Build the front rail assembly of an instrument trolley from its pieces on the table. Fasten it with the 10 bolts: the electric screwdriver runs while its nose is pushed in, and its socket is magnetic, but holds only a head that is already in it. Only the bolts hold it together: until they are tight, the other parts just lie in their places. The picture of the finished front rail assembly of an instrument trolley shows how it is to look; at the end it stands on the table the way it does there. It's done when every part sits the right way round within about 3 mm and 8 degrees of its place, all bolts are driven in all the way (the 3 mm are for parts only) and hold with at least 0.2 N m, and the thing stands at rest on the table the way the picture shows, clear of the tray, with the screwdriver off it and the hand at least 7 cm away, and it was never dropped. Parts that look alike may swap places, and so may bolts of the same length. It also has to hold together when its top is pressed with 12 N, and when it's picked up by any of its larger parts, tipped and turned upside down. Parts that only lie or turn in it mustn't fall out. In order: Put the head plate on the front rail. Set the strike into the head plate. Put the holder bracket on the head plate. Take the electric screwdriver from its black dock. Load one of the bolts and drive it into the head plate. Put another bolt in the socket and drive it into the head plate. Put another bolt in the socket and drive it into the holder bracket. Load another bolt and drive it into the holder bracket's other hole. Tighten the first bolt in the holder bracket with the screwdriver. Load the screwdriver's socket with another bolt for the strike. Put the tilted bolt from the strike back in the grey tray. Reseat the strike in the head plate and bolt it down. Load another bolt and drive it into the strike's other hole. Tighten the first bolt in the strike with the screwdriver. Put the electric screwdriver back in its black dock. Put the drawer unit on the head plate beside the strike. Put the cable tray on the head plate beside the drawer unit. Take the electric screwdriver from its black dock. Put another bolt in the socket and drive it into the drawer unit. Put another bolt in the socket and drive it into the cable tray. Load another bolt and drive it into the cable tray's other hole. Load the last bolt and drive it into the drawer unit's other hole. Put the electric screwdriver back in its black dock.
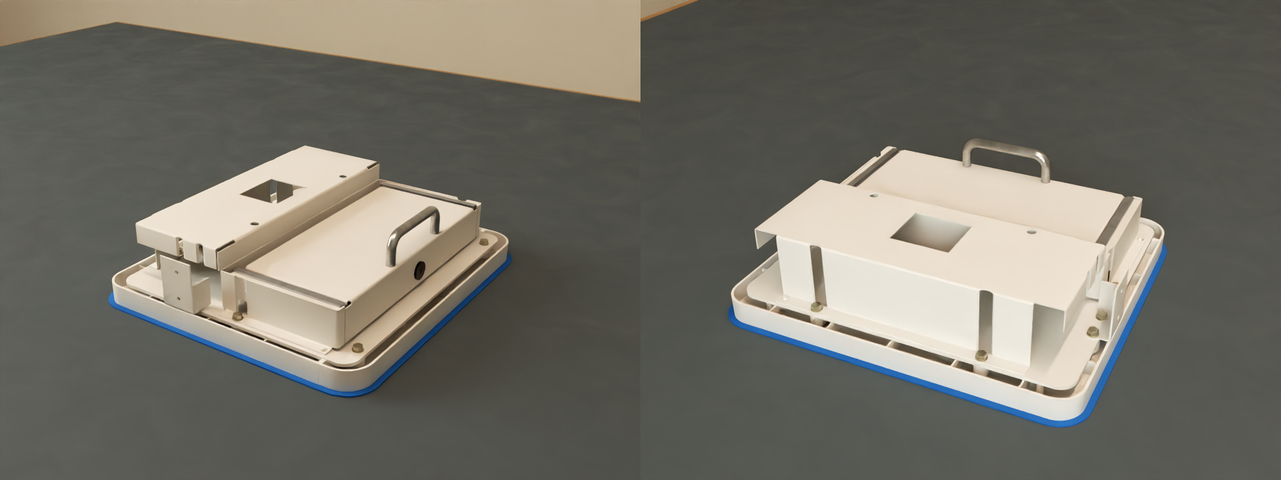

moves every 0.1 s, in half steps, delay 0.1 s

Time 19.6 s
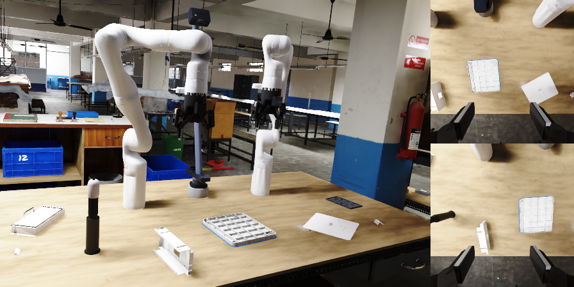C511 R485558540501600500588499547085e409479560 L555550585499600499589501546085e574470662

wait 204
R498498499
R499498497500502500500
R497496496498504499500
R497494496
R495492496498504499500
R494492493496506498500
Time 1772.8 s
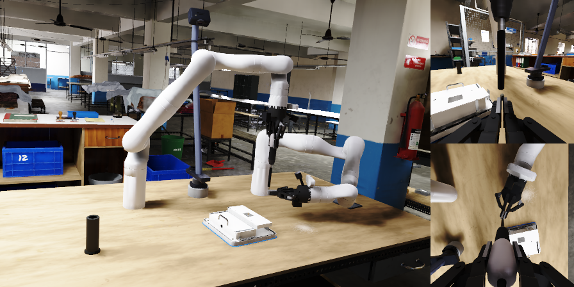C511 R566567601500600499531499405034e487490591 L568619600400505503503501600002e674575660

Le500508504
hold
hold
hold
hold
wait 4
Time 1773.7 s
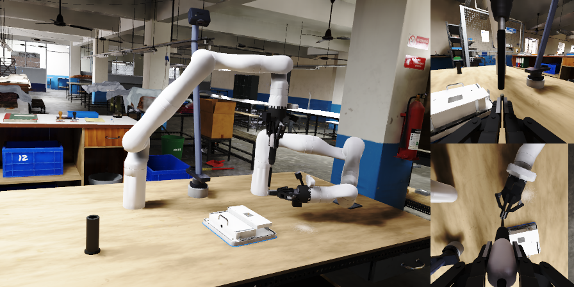C511 R566567601500600499531499405034e487490591 L568619600400505503503501600002e674576661

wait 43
R500500500
R499506497501500498500
R500510496
R500508496
R500506500
R499506502
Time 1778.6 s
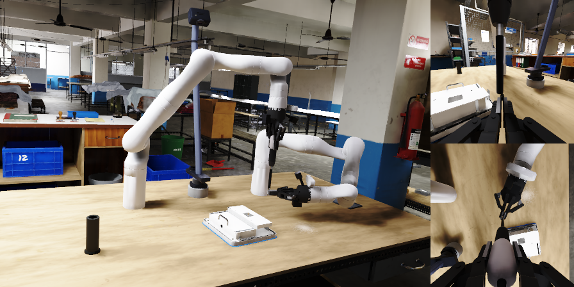C511 R565569600501600499531499405034e487490590 L568619600400505503503501600002e674576661

R500506500
R500508500 L500498500
R500510500
hold
R498502499
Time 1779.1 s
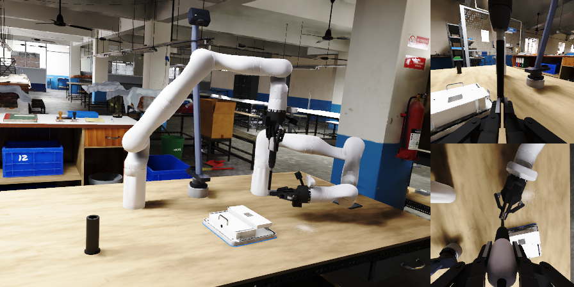C511 R566570600501600499531499405034e487490590 L568620600400505503503501600003e674576661

R500496500
R500490500
R501486503502500501500
R501484503504500502500
hold
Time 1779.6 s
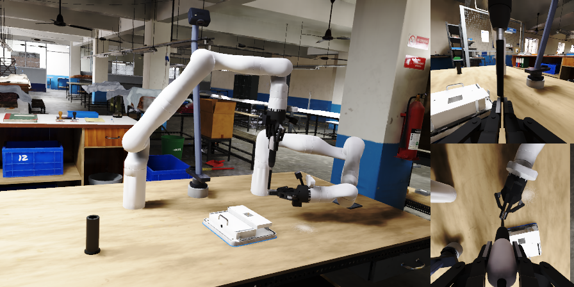C511 R565569600501600500531500405034e487490590 L568619600400505503503501600003e674575661

hold
hold
hold
Le501512507
hold
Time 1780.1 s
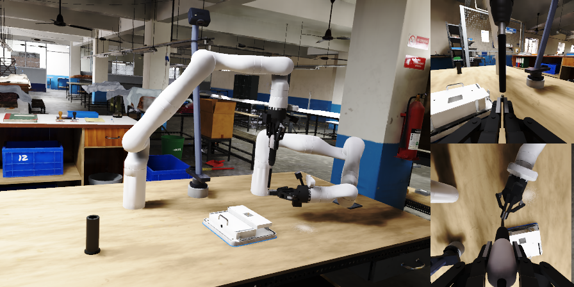C511 R566568600500600501531501405034e488491590 L568619600400505503503501600003e674576661

hold
hold
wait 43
R498500499
R496504500499500497500
R496506500
